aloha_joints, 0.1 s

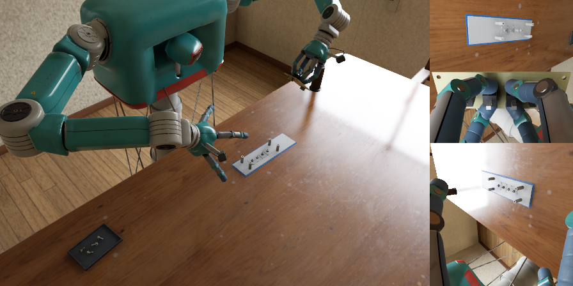R joints 63 69 -58 108 -57 53 -6, 445 -157 197, 0 76 -65, -71 -46 -54, 126, tips 0 -73 123, 93 0 111, 0 73 123, -96 0 108. L joints 61 87 -61 114 -50 57 -17, 402 257 191, 0 -67 -74, 70 -53 47, 16, tips 0 14 122, 15 0 122, 0 -16 123, -16 0 122. Torso joints 394. Base. Camera 917 -643 816, -52 52 -67, 70 71 1
[1.057, 1.520, -1.062, 1.992, -0.878, 0.999, -0.305, 0.13, 0.000, 0.014, 0.122, 0.015, 0.000, 0.122, 0.000, -0.016, 0.123, -0.016, 0.000, 0.122, 1.095, 1.211, -1.011, 1.888, -1.004, 0.926, -0.110, 1.00, 0.000, -0.073, 0.123, 0.093, 0.000, 0.111, 0.000, 0.073, 0.123, -0.096, 0.000, 0.108, 0.394, 0.000, 0.000, 0.000]

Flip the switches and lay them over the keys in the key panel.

[0.968, 1.441, -1.013, 2.013, -0.736, 0.855, -0.339, 0.01, 0.000, 0.001, 0.115, -0.003, 0.000, 0.112, -0.001, 0.004, 0.111, 0.004, 0.000, 0.111, 1.006, 1.174, -0.924, 1.879, -0.935, 0.879, -0.307, 1.00, 0.000, -0.072, 0.123, 0.097, 0.000, 0.108, 0.000, 0.073, 0.123, -0.096, 0.000, 0.109, 0.393, 0.000, 0.000, -0.001]
